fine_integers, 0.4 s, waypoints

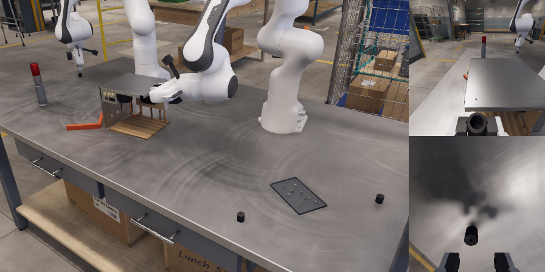R 148 -781 821, 0 0 -100, 50 87 0, 38. L 440 64 976, 15 -97 -18, -99 -16 -1, 19. Camera 1266 853 1408, -71 -51 -48, -58 81 0
14841,-78128,82138,8068,30356,-68,3766,43959,6426,97555,14647,-12575,12259,1876

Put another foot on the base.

14858,-78135,82134,8057,30356,-77,3766,44001,6011,97469,14651,-12596,12307,31
